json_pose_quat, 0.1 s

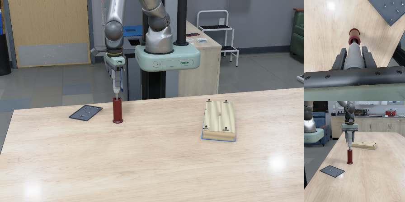R 465 -277 185, 0 0 -100, -97 -25 0, 35. Base. Camera 2040 -420 771, -90 17 -39, 19 98 0
{"arm": {"position": [0.465, -0.277, 0.185], "rotation": [0.000, 0.789, -0.614, 0.001], "gripper": 0.035}, "base": [0.000, 0.000, 0.000]}

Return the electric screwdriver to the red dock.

{"arm": {"position": [0.465, -0.277, 0.167], "rotation": [0.000, 0.789, -0.614, 0.002], "gripper": 0.025}}
